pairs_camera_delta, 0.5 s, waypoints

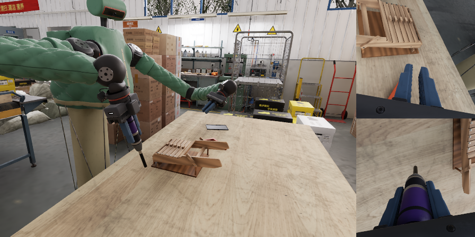R -138 53 653, 24 88 42, 35 -48 81, 34. L 152 -44 1153, -70 66 -27, -64 -42 64, 12. Camera 1248, 3 -96 -29

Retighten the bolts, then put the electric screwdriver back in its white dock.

R: position x=-78 y=+47 z=-179 rotation rx=-3.4 ry=+18.8 rz=+20.3 grip=-10 | L: position x=+0 y=+0 z=+0
